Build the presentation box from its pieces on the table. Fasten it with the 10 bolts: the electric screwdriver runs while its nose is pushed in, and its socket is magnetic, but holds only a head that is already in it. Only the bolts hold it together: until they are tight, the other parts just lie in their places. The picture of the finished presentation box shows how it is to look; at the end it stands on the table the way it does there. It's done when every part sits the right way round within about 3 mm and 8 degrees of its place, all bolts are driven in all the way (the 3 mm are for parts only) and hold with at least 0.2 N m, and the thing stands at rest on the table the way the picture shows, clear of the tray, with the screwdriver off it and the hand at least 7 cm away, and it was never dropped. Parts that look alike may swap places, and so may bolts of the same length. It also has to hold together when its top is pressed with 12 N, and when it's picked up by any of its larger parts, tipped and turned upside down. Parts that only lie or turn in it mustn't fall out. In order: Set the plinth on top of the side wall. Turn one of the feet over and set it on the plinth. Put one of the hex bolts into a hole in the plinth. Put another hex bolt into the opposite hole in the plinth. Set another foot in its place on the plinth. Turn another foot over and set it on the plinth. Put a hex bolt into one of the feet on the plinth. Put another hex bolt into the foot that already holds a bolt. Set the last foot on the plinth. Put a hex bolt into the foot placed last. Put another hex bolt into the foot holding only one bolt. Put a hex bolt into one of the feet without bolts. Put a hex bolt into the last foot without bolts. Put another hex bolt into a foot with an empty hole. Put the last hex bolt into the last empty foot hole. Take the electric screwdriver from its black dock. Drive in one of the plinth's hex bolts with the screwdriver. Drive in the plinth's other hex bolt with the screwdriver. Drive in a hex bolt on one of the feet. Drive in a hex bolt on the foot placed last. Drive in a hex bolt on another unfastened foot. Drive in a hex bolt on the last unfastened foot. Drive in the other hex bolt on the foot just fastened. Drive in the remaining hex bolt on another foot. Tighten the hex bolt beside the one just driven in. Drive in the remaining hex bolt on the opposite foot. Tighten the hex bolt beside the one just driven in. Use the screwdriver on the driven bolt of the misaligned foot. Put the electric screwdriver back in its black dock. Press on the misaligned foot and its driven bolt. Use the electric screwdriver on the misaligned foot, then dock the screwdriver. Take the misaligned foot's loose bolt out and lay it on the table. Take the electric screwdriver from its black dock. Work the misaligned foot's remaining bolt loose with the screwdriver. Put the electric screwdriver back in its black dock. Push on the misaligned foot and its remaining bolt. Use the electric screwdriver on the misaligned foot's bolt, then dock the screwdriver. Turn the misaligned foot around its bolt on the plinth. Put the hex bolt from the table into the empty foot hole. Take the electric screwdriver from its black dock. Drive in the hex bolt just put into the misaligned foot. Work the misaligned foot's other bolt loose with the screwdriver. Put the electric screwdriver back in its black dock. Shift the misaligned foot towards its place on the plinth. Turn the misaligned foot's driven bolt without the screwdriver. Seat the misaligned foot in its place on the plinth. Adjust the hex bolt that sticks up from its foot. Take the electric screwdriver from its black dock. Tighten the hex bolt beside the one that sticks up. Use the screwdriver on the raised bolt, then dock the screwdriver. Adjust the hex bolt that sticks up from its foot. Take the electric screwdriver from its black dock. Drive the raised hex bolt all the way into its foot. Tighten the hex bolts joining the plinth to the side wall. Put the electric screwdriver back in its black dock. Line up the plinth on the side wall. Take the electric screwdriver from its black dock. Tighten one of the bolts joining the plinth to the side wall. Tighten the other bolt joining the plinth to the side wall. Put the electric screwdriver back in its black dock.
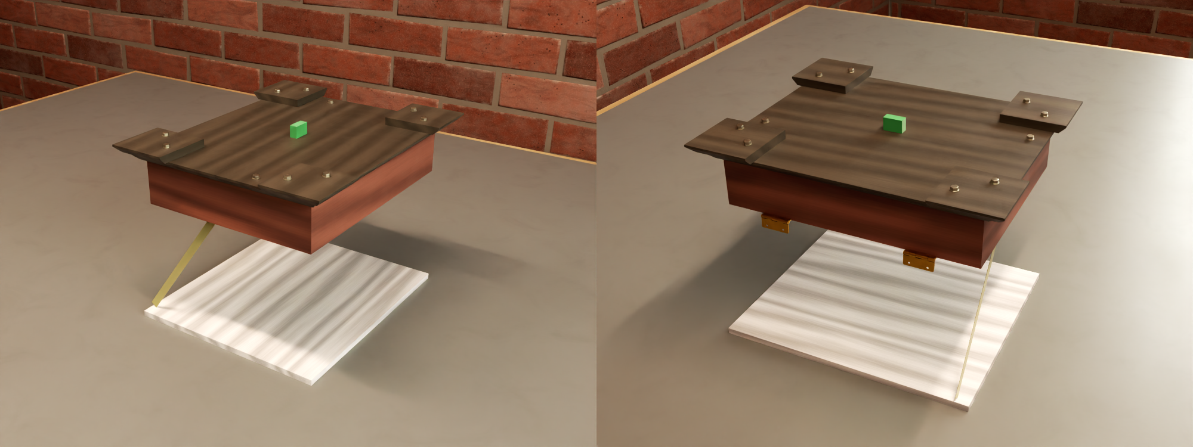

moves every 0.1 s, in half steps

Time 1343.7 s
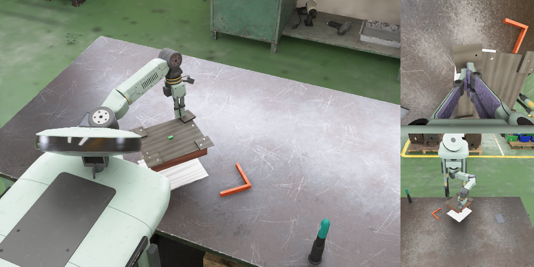C544 R473804602511598484551481416000e411765544

hold
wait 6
R500500500500500500538
hold
R500496500
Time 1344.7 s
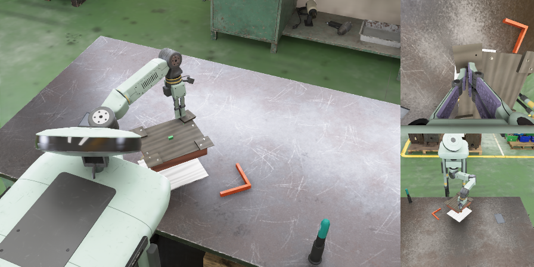C544 R473804602511598484551481416007e411765544

R500494500
R500488500
R500486500
R502486500
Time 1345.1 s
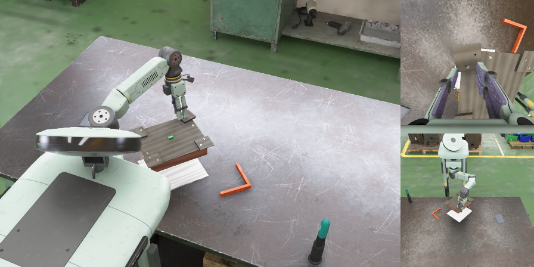C544 R473802602511598484551481416038e411764544

R502490500
R500492500
hold
R500498500
